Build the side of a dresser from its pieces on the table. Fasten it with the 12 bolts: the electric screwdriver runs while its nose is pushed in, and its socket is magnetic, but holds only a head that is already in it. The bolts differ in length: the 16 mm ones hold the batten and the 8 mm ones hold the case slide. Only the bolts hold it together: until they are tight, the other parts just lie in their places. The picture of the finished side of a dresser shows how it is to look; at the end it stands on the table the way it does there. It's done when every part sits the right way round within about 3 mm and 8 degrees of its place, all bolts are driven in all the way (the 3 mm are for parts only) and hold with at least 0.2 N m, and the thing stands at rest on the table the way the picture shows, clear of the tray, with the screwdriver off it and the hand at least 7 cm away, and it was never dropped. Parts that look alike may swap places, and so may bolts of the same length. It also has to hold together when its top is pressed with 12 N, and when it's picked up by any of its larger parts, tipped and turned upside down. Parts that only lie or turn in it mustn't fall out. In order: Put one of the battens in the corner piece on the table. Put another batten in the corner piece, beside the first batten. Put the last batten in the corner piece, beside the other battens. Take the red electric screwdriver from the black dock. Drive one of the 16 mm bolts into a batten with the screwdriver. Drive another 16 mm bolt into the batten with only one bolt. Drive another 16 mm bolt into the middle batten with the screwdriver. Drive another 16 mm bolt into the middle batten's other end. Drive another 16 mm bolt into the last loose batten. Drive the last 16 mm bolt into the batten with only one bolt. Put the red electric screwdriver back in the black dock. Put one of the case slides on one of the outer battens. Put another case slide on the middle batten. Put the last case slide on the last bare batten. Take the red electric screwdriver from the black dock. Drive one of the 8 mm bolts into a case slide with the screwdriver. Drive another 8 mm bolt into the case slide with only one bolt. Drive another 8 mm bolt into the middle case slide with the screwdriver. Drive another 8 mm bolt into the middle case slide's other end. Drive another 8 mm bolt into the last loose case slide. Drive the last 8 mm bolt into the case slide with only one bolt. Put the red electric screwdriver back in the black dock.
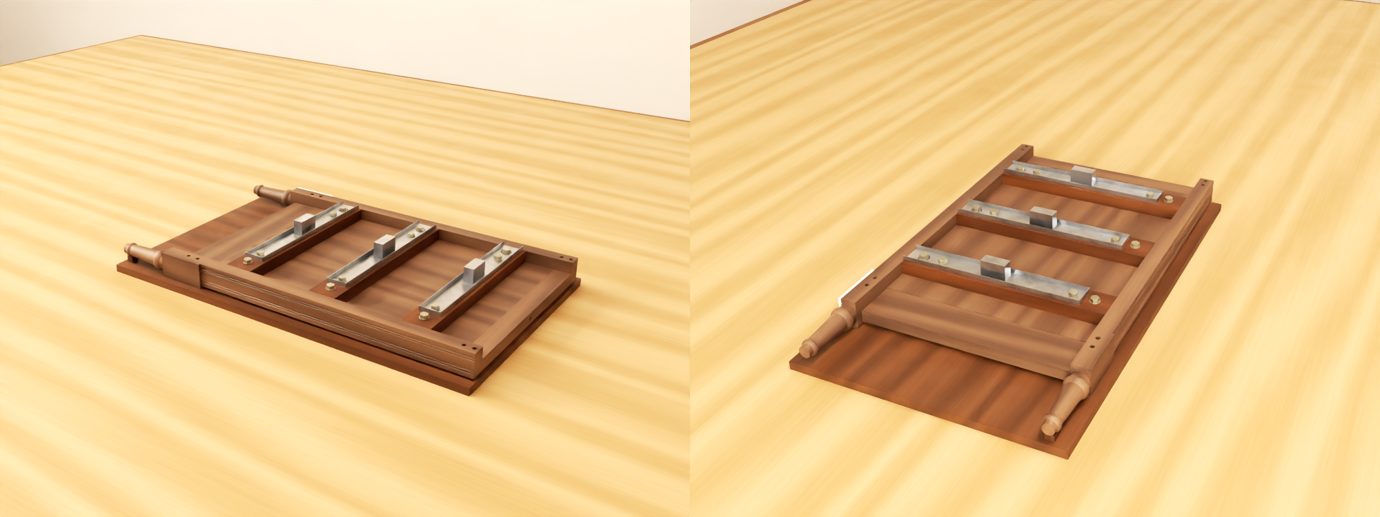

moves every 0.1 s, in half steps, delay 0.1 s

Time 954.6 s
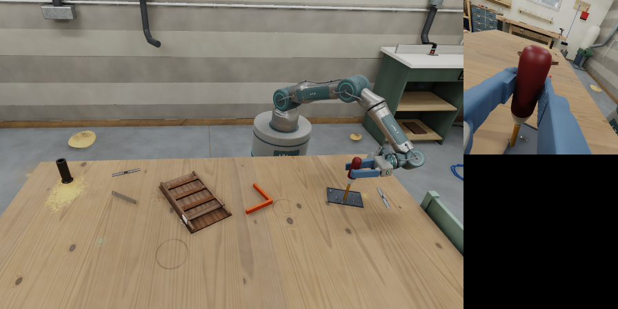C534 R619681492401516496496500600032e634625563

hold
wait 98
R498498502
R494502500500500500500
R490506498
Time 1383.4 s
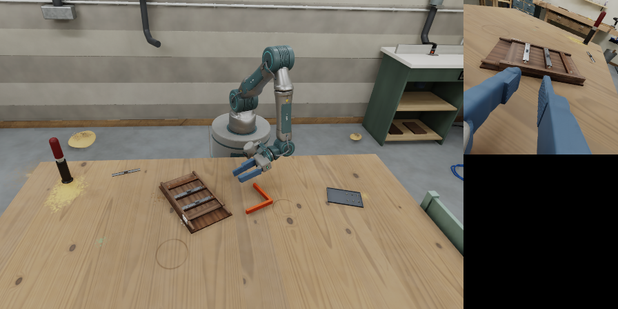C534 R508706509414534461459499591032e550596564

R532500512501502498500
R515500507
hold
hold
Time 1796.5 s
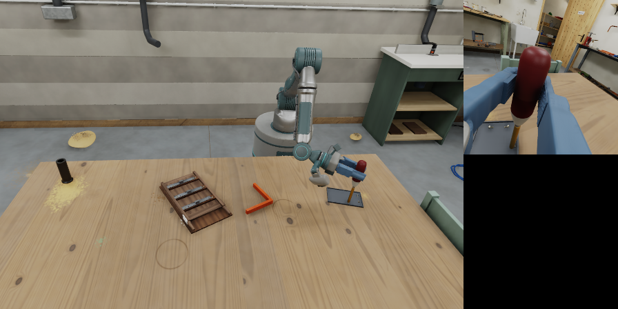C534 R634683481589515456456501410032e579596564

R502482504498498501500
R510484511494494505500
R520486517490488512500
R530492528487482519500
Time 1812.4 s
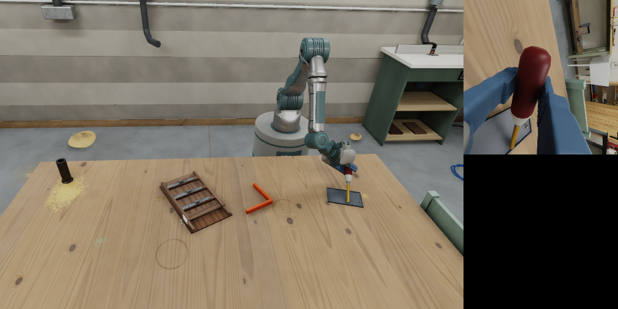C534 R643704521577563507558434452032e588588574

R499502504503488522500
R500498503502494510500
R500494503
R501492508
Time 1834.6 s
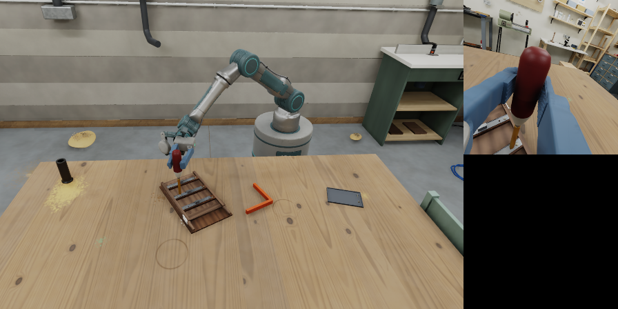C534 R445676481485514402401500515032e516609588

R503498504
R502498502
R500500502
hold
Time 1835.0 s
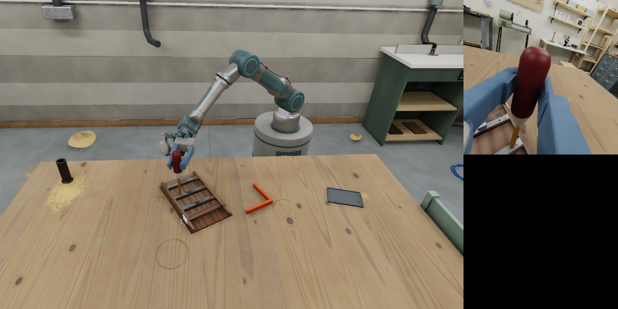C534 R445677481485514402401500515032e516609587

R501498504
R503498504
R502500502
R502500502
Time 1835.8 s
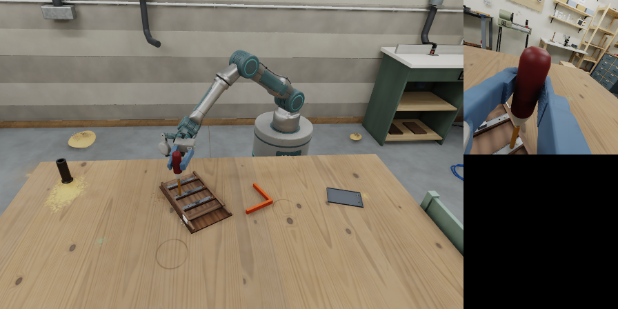C534 R445678481485514402401501515032e516609587

hold
hold
hold
hold
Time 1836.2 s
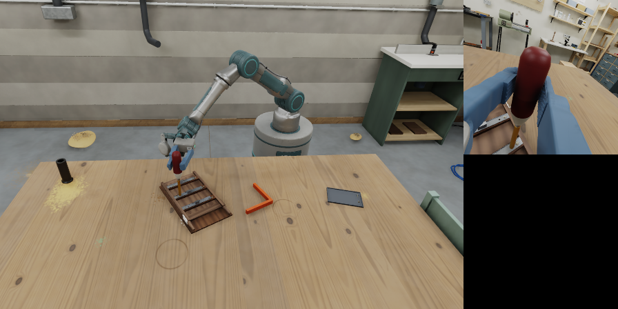C534 R445678481485514402401501515032e516609587

hold
hold
hold
hold
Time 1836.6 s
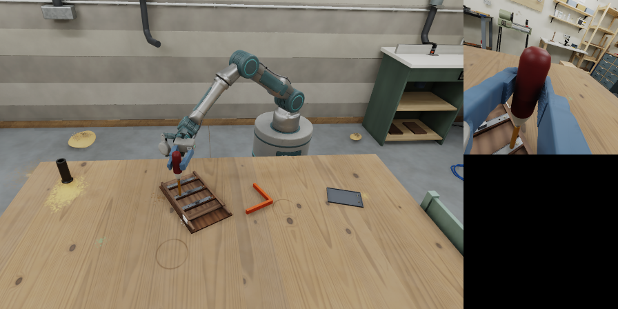C534 R445678481485514402401501515032e516609587

hold
hold
hold
hold
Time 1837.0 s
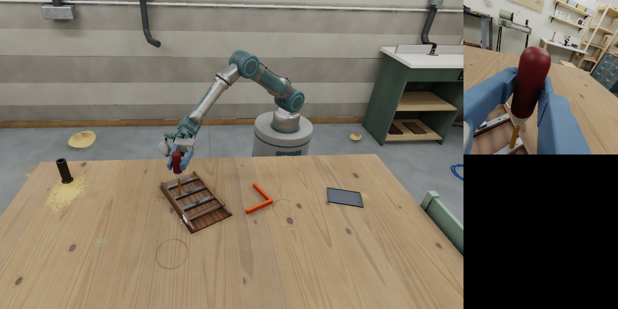C534 R445678481485514402401501515032e516609587

hold
hold
hold
hold
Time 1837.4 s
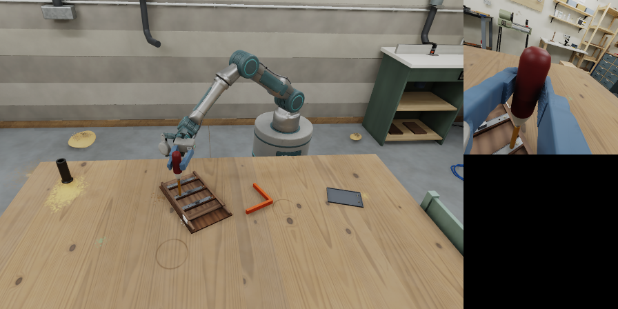C534 R445678481485514402401501515032e516609587

hold
hold
hold
hold
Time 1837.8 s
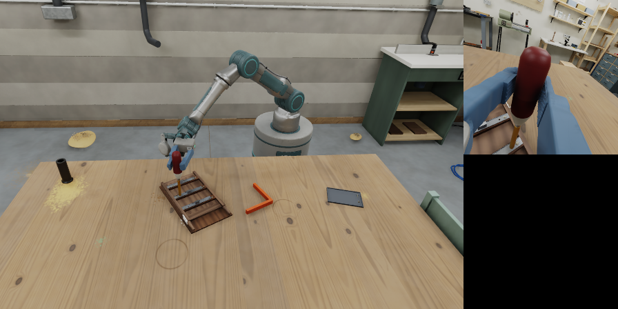C534 R445678481485514402401501515032e516609587

hold
hold
hold
R502494502
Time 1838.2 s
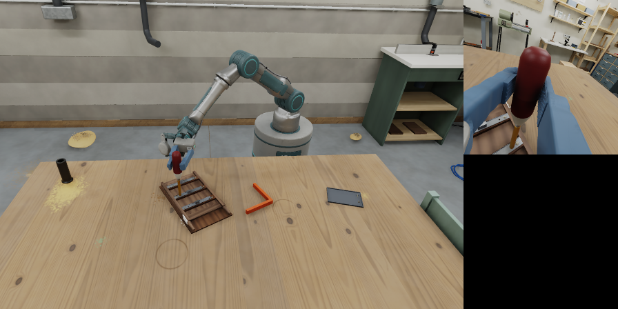C534 R445678481485514402401501515032e516609587

R502492502
hold
R502494502
R503498504
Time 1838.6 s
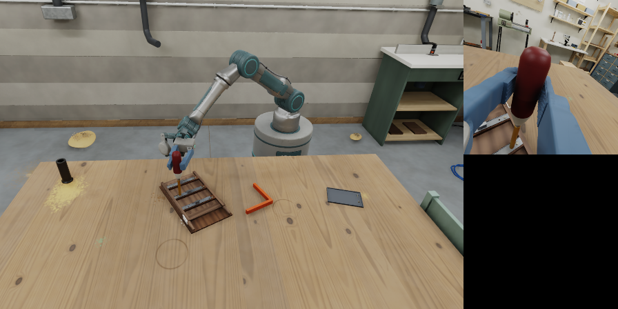C534 R445678480485514402401501515032e516609587

hold
R503498504
hold
hold
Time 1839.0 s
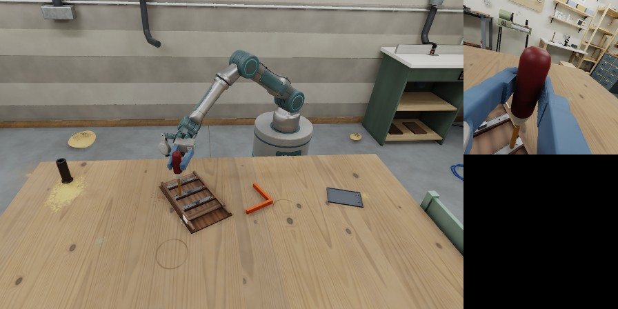C534 R445678481485514402401500515032e516609587

hold
hold
hold
hold
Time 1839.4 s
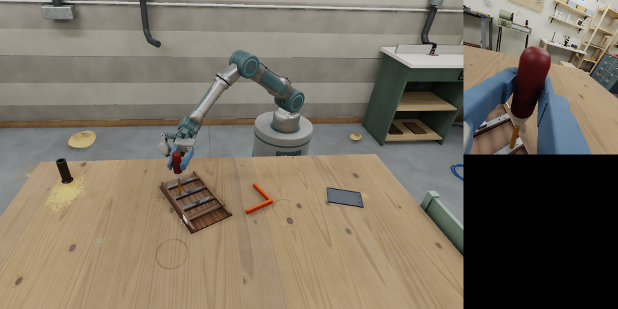C534 R445678481485514402401500515032e516609587

hold
hold
hold
hold
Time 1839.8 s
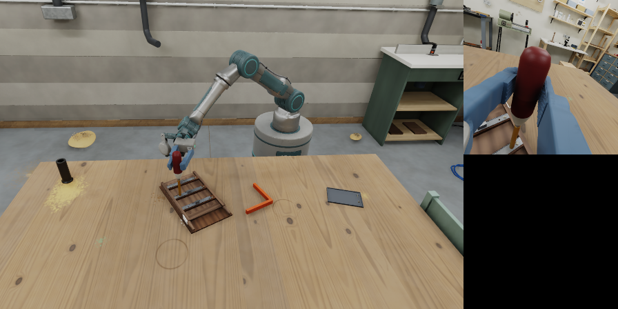C534 R445678481485514402401500515032e516609587

hold
hold
hold
hold
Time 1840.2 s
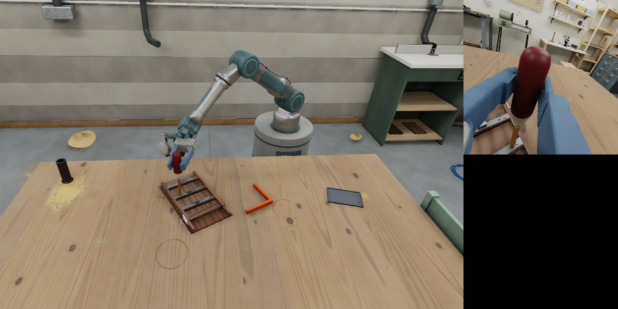C534 R445678481485514402401500515032e516609587

hold
hold
hold
hold
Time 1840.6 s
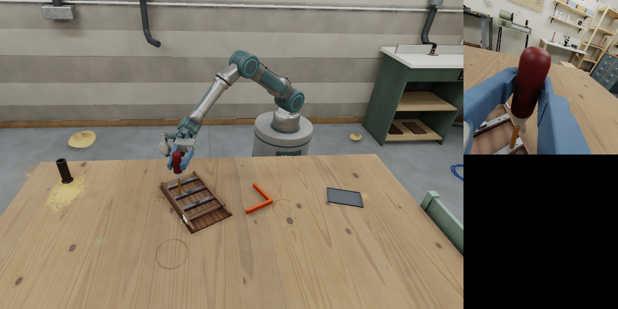C534 R445678481485514402401500515032e516609587

hold
R502496502
R502494502
hold
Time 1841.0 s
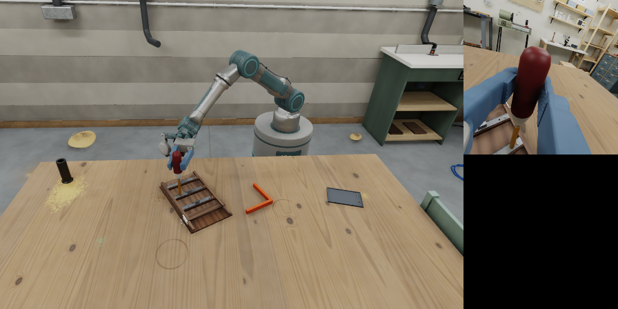C534 R445678481485514402401500515032e516609587

R504494501
hold
R502496502
R500498502
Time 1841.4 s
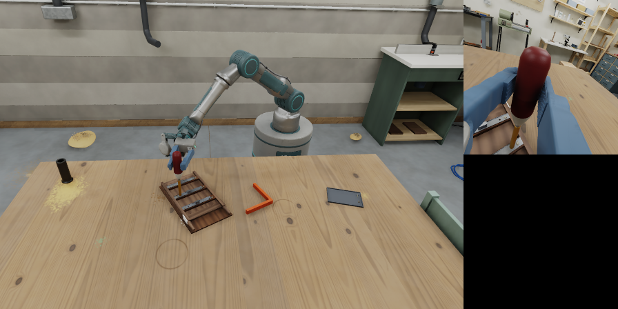C534 R446678480485514402401500515032e516609587

hold
hold
hold
hold
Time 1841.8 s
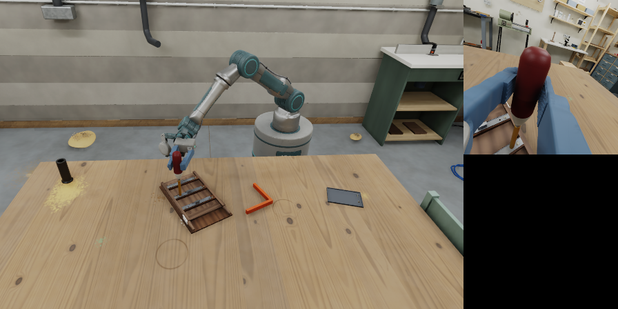C534 R445678480485514402401501515032e516609587

hold
hold
hold
hold
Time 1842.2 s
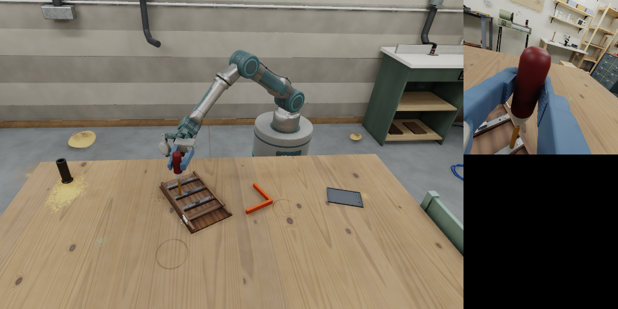C534 R445678480485514402401501515032e516609587

hold
hold
hold
hold
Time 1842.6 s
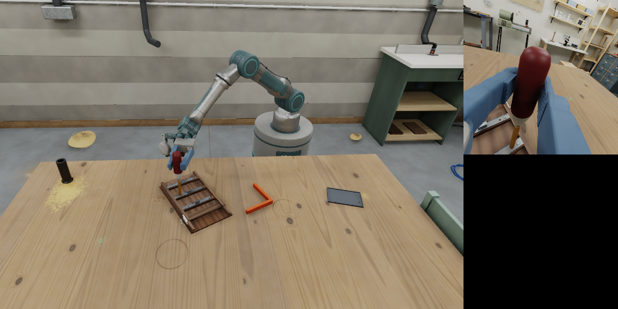C534 R445678480485514402401501515032e516609587

hold
hold
hold
hold
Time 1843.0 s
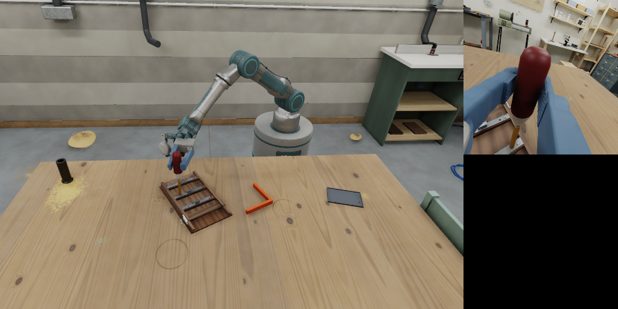C534 R445678480485514402401501515032e516609587

hold
hold
hold
hold
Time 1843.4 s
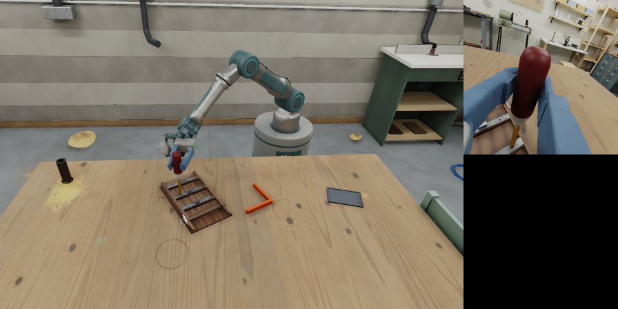C534 R445678480485514402401501515032e516609587

hold
hold
R503496504
hold
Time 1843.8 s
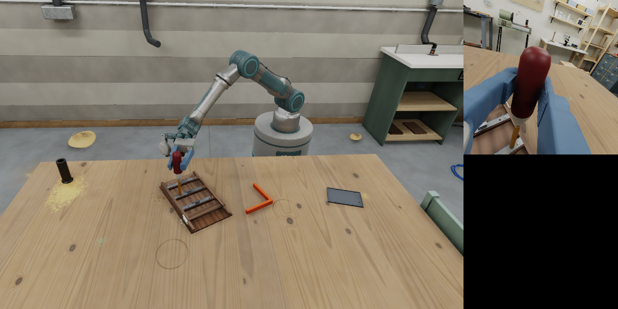C534 R445678480485514402401501515032e516609587

R501496504
hold
R501498504
R503500504
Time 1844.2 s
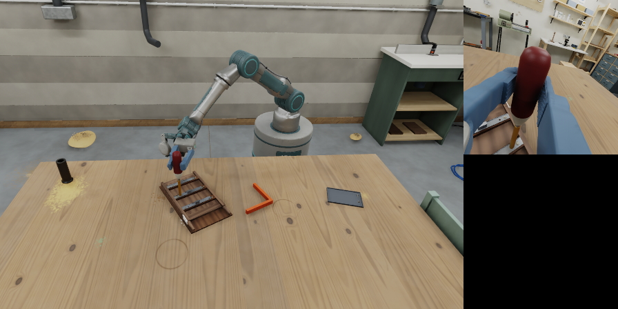C534 R445678481485514402401501515032e516609587

hold
hold
hold
hold
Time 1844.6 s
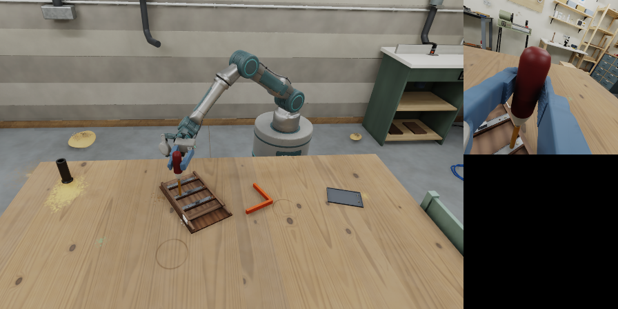C534 R445678481485514402401501515032e516609587

hold
hold
hold
hold
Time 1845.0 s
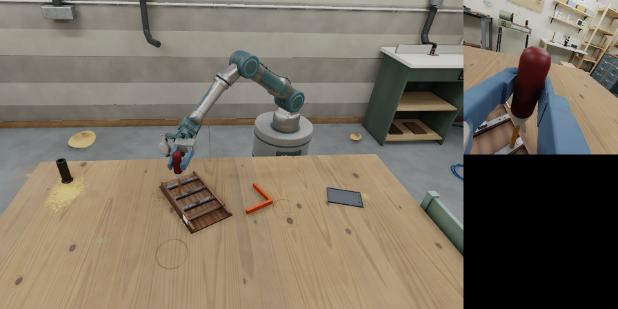C534 R445678481485514402401501515032e516609587

hold
hold
hold
hold
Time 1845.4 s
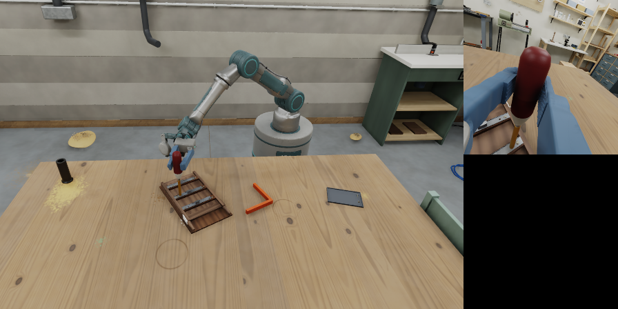C534 R445678481485514402401501515032e516609587

hold
hold
hold
hold
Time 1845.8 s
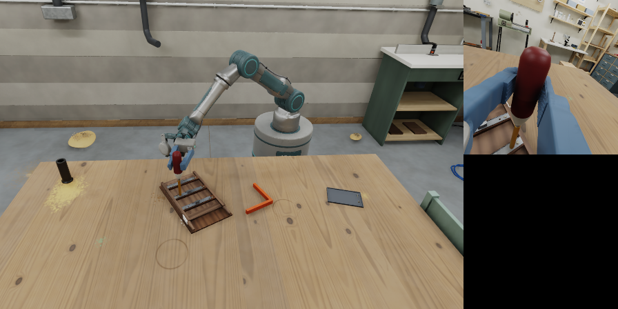C534 R445678481485514402401501515032e516609587

hold
hold
hold
hold
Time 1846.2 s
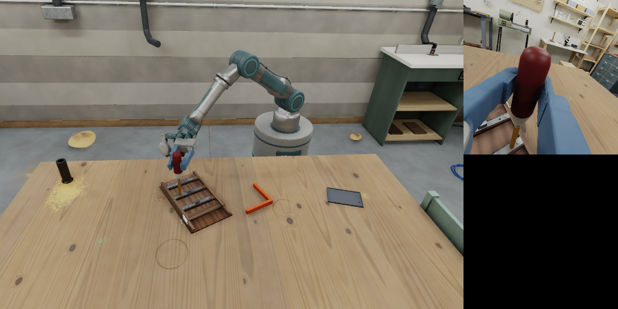C534 R445678481485514402401501515032e516609587

hold
R502500502
R502502502
hold
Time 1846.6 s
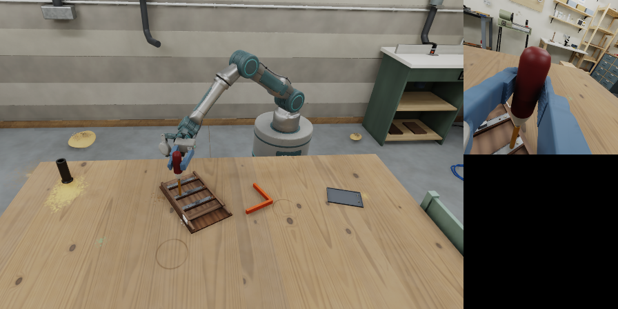C534 R445678481485514402401501515032e516610587

R502502502
R502504502
hold
hold
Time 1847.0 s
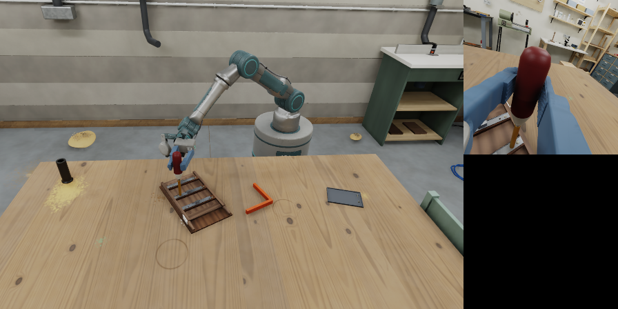C534 R445678481485514402401501515032e516610587

hold
R502504502
hold
hold
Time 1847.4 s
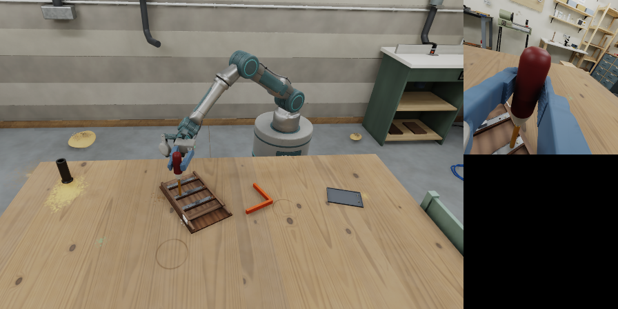C534 R445679481485514402401501515032e515610587

hold
hold
R502504502
hold
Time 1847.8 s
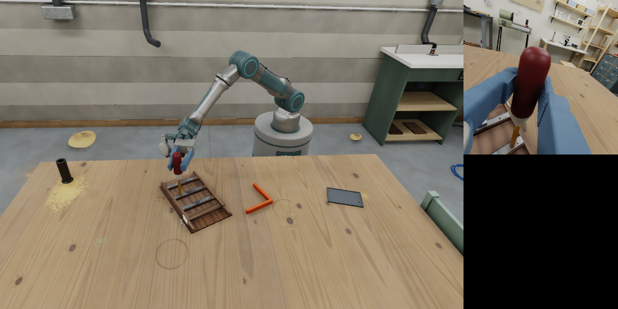C534 R445679481485514402401501515032e515610587

hold
hold
hold
hold
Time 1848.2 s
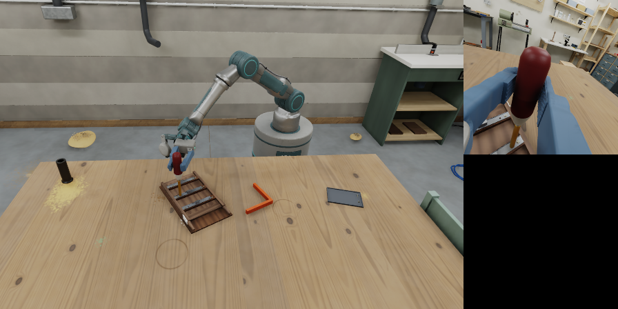C534 R445679481485514402401501515032e515610587

R502504502
hold
hold
hold
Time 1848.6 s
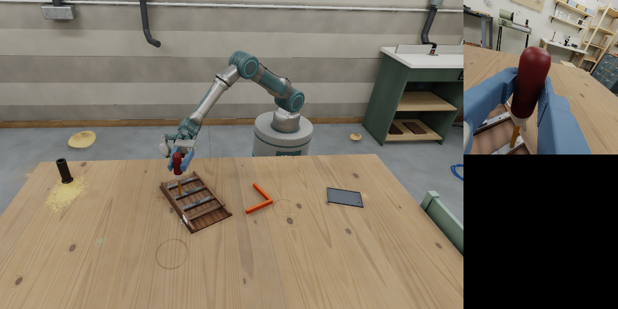C534 R445679481485514402401501515032e515610587

hold
hold
hold
R502504502
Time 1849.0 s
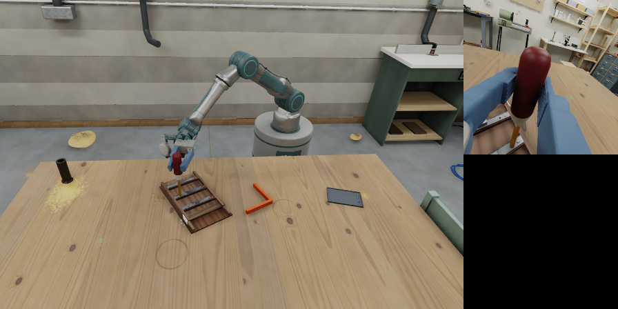C534 R445679481485514402401501515032e515610587

hold
hold
hold
hold
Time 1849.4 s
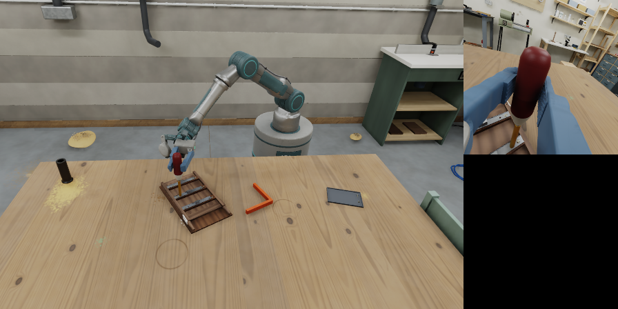C534 R445680481486514402401501515032e515611587

hold
hold
hold
R502504502
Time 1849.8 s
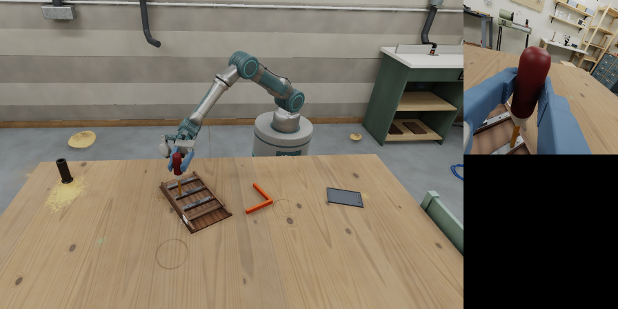C534 R445680481485514402401501515032e515611587

hold
hold
hold
hold
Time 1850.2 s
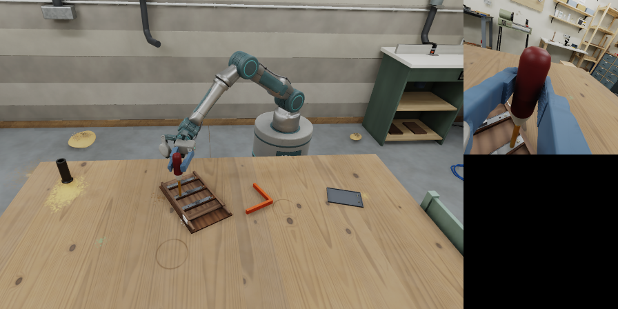C534 R445680481485514402401501515032e515611587

hold
hold
hold
hold
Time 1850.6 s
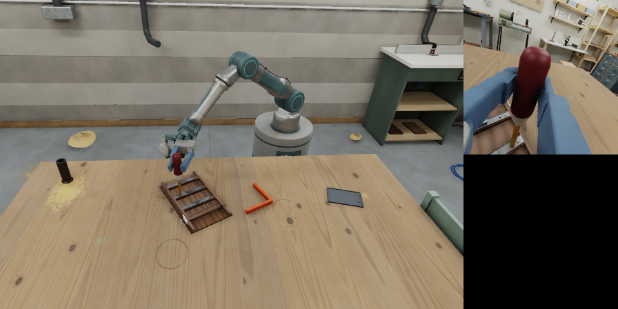C534 R445680481485514402401501515032e515611587

hold
hold
R502502502
R503500504
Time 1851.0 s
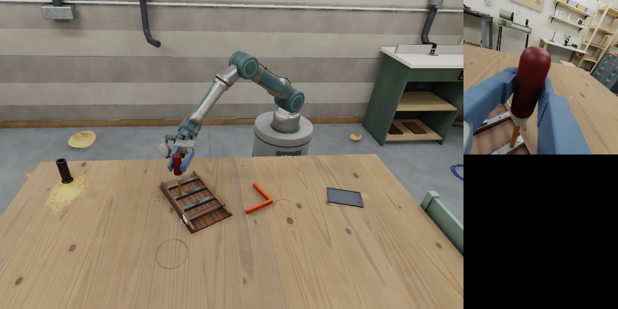C534 R445680481485514402401501515032e515611587

R502496502
hold
R502496498502500500500
R501498494506500499500
